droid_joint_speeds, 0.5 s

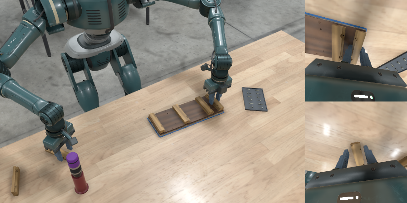R joints 47 60 -56 90 -110 86 -7, 461 -382 30, 0 0 -100, 52 -85 0, 46. L joints 83 39 -104 71 -89 71 -154, 549 277 31, 0 0 -100, 11 99 0, 24. Torso joints 357. Base. Camera 1199 -473 949, -60 39 -70, 54 84 1

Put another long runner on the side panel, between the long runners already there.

[-0.03, -0.02, -0.02, -0.04, -0.02, -0.05, -0.01, 0.59, 0.00, 0.00, 0.00, 0.00, 0.00, 0.00, 0.00, 1.00, 0.000, 0.000, 0.000, 0.000]
